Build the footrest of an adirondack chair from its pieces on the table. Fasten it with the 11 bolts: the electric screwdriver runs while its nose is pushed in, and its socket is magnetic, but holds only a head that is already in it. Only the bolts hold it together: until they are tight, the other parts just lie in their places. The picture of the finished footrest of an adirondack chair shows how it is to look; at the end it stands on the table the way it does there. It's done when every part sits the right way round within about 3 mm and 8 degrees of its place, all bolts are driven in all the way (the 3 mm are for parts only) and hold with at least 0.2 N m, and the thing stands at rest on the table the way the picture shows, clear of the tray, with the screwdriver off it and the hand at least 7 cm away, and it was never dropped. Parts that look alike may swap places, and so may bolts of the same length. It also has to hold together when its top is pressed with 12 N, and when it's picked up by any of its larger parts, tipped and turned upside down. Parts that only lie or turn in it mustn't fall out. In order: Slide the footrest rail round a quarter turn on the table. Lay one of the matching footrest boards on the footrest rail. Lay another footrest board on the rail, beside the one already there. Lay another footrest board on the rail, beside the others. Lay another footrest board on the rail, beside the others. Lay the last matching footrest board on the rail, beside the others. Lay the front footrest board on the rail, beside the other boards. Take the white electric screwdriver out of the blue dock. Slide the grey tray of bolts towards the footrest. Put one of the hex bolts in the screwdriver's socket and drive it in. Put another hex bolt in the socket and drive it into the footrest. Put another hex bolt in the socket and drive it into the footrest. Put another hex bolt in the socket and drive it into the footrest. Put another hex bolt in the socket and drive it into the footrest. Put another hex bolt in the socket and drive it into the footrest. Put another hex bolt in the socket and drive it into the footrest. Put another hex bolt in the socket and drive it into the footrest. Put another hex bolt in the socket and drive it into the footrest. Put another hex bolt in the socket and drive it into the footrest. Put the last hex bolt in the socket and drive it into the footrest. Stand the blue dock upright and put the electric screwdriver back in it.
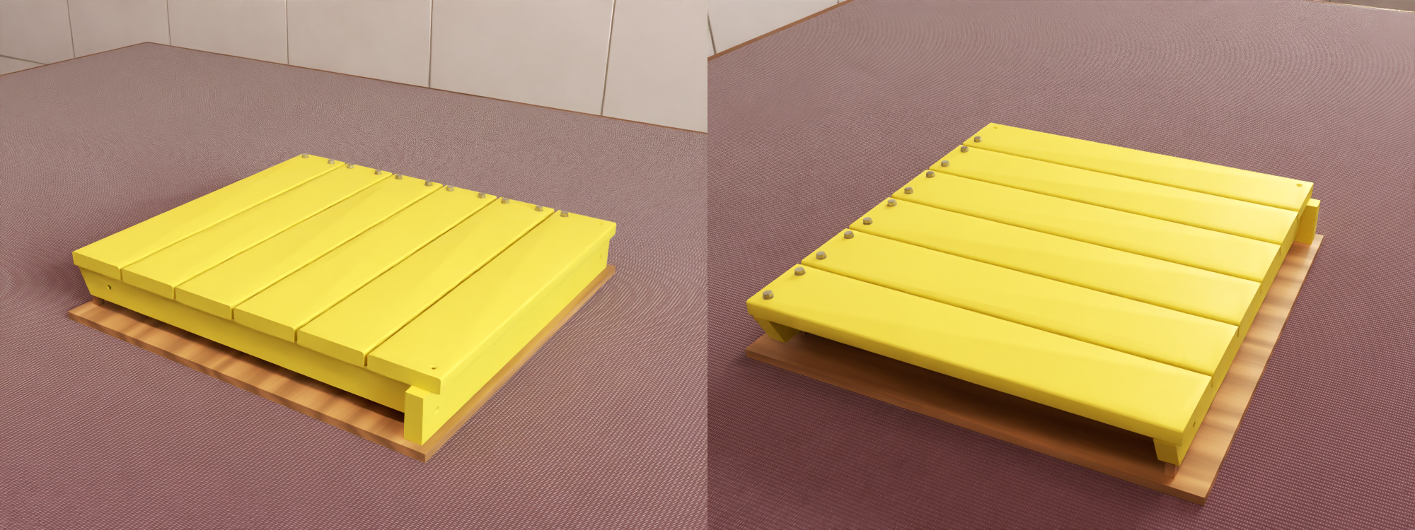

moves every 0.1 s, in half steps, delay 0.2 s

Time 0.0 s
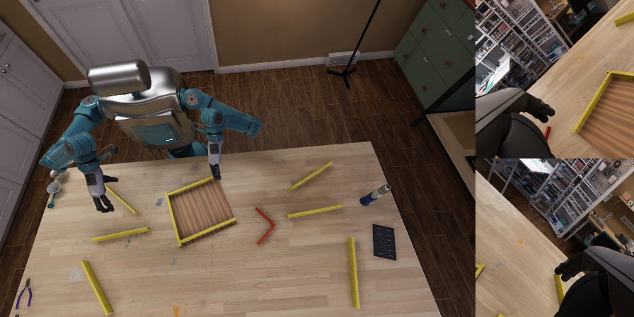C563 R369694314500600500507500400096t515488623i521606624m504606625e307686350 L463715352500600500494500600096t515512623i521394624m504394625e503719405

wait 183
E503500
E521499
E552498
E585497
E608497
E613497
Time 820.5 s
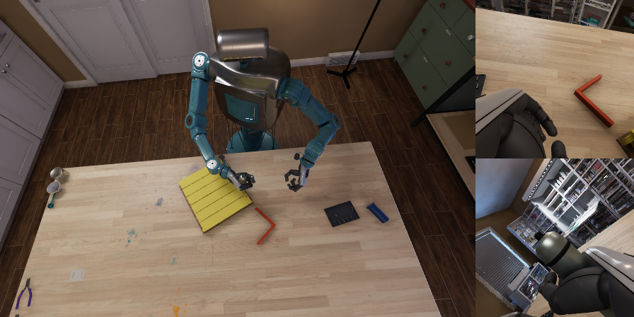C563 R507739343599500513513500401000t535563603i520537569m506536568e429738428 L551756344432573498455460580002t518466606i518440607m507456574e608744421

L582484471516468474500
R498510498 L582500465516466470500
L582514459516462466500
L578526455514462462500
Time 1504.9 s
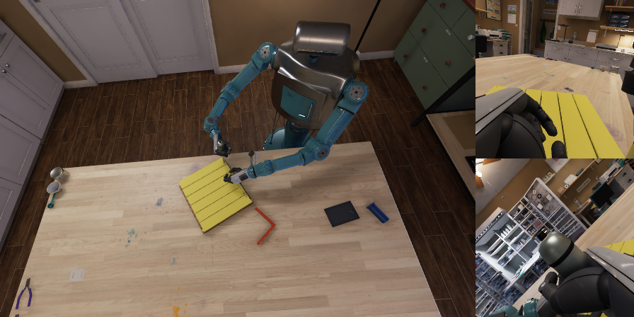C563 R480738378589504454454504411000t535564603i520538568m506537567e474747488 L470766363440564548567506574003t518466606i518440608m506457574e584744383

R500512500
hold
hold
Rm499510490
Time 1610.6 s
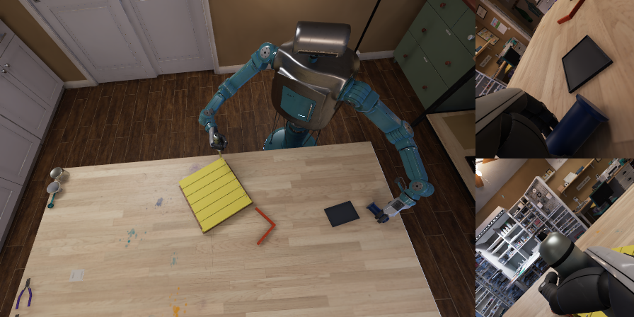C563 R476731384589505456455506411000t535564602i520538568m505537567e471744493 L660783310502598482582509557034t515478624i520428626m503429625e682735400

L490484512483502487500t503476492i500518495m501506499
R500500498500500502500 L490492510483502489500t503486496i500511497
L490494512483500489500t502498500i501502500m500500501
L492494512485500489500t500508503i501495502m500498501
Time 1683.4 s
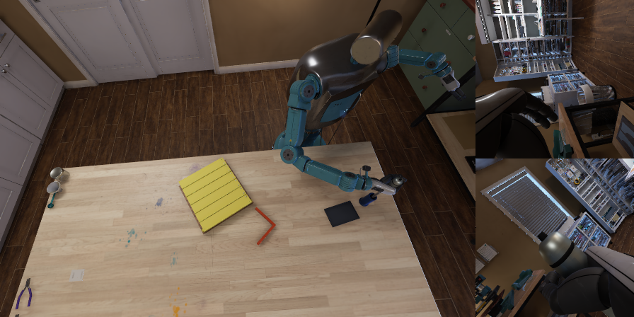C563 R659727338584502554553506416000t535564602i520538568m505537567e553745378 L784744465579561492499515599080t515501625i521406626m504406625e702737543

R500510500
R500510500
R500508500
R501506502498502501500
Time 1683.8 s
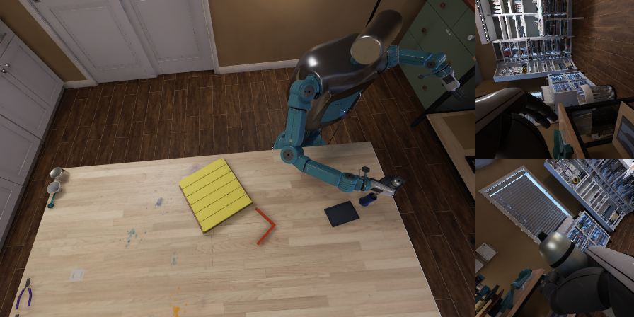C563 R659730337584502554553507416000t535564602i520538568m505537567e553746379 L784744465579561492499515599080t515501625i521406626m504406625e702737543

hold
hold
hold
hold
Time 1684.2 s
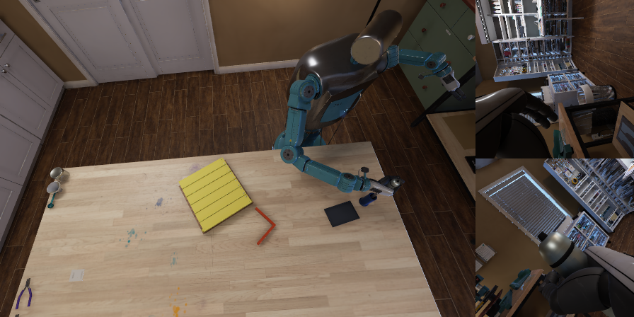C563 R660731338585502553553507415000t535564602i520538568m505537567e553747380 L784744465579561492499515599080t515501625i521406626m504406625e702737543

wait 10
R500500500
R500506500
R498514501
R498522501
R500530500
R500538500498498501500
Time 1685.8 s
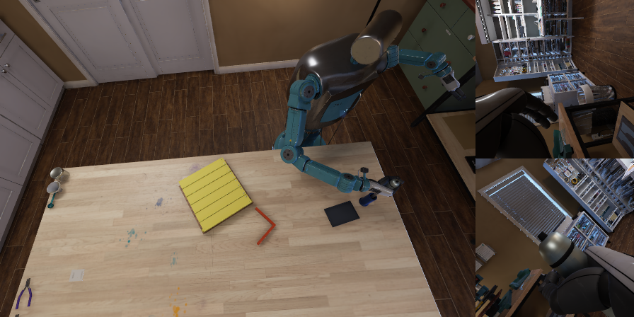C563 R659733338585502553553507415000t535564602i520538568m505537567e553748381 L784744465579561492499515599080t515501625i521406626m504406625e702737543

R499540498i500508490
R499536498
R502530499i501508490
R503522500
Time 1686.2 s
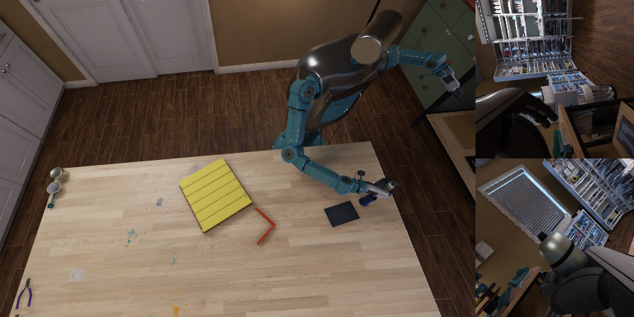C563 R659741338584502554553507416000t535564602i520538568m505537567e556751383 L784744465579561492499515599080t515501625i521406626m504406625e702737543

R501512502
R500506500
hold
hold
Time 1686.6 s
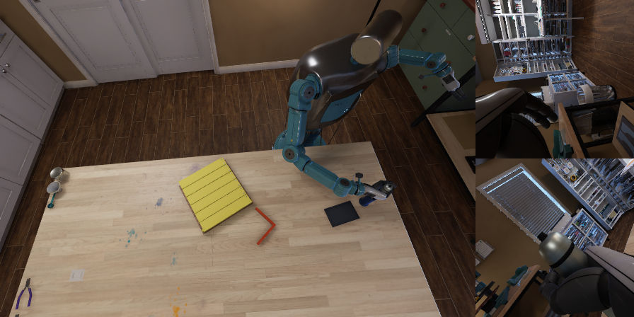C563 R660745338584502554553507416000t535564602i520538568m505537567e557752385 L784744465579561492499515599080t515501625i521406626m504406625e702737543

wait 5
R500500500
R498504501
R498506501i502508490
R500508500
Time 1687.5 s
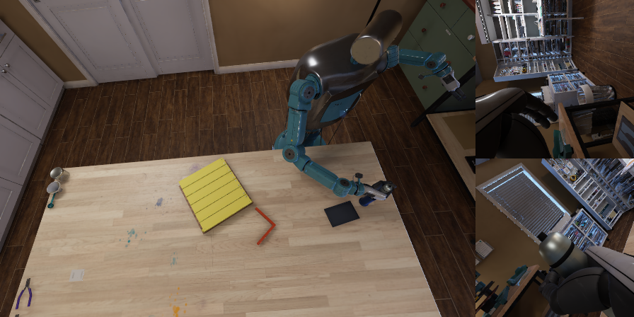C563 R660746338584502554553507416000t535564602i520538568m505537567e557753385 L784744465579561492499515599080t515501625i521406626m504406625e702737543

R500510500
R500510500
R500510500
R500508500
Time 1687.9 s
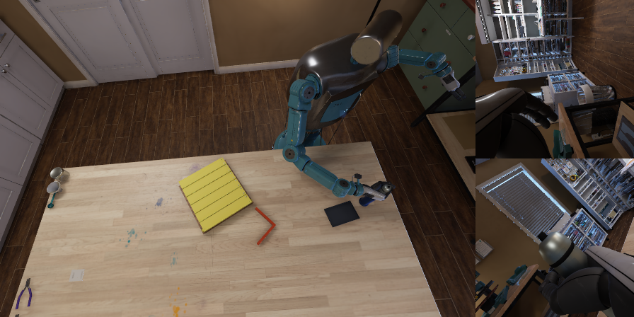C563 R659748338584502554553507416000t535564602i520538568m505537567e557753385 L784744465579561492499515599080t515501625i521406626m504406625e702737543

R498508501
R498508501
R499510498
R499510498
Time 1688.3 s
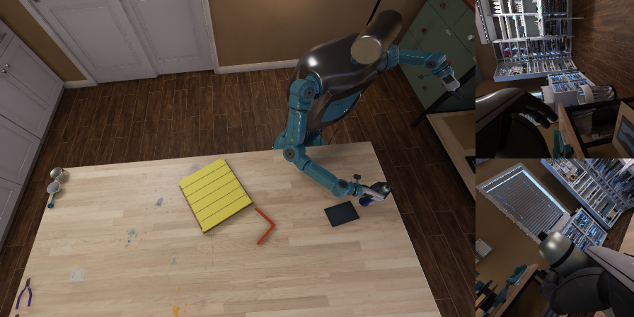C563 R659750338584502554553506416000t535564602i520538568m505537567e558754386 L784744465579561492499515599080t515501625i521406626m504406625e702737543

R499498498i501508490
hold
R499498498
hold
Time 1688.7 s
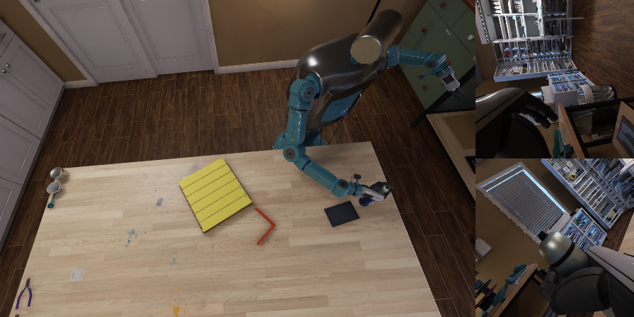C563 R660750338584503554553507416000t535564602i520538568m506537567e558754386 L784744465579561492499515599080t515501625i521406626m504406625e702737543

hold
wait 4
R500500500500500500500t500501500i500501500m500503497
Rt499492508i500497516m500500503
Rt495468522i501511544m500509531
